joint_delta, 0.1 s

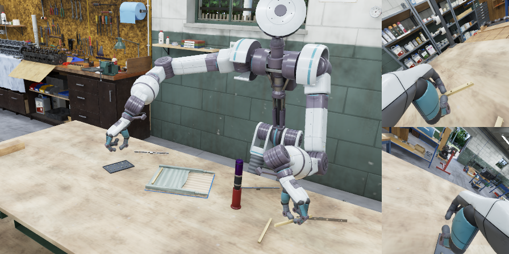R joints 73 74 -76 95 47 -49 58, 704 -556 903, 0 0 -100, 94 -34 0, 7, tips 24 39 133, 27 78 135, 9 54 93. L joints 33 12 -6 101 -29 -98 65, 699 376 858, 10 11 -99, -35 -93 -14, 0, tips 24 -47 133, 28 -71 135, 9 -55 80. Torso joints 526. Base. Camera 1833 665 1608, -78 -53 -33, -57 82 3

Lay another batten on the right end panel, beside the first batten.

R499499499499499500501499t500500500i500500500m500500500 L489508468568509495464500t501498499i500503499m500500501 B500500500
